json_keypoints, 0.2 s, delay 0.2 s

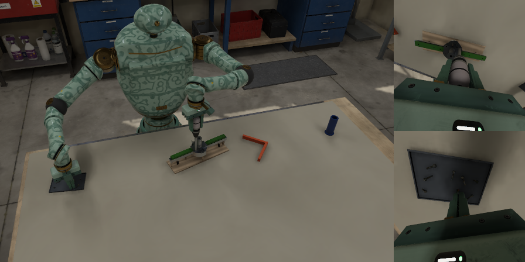R 518 -477 16, 0 -1 -100, -21 98 -1, 1. L 504 95 215, 0 0 -100, 26 -97 0, 36. Base. Camera 1556 -194 1159, -72 20 -66, 27 96 0
{"right": {"points": [517.6, -476.5, 135.9, 520.0, -487.8, 16.0, 515.4, -466.9, 15.8]}, "left": {"points": [503.4, 94.9, 334.7, 511.2, 67.7, 214.8, 496.7, 121.9, 214.7]}, "base": [0.0, 0.0, 0.000]}

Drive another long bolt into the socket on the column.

{"right": {"points": [517.8, -476.6, 155.1, 519.9, -487.1, 35.2, 515.7, -467.6, 35.1]}, "left": {"points": [503.8, 95.0, 330.9, 510.5, 72.3, 211.0, 498.6, 117.0, 210.8]}}
